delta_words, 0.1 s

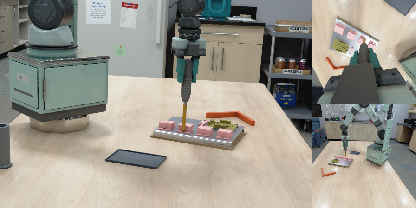R 107 303 1556, 0 100 1, -95 0 -31, 31. Camera 502, 1 24 97, 100 -4 0

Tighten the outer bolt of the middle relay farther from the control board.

R down 3 tipaway 0 close 31
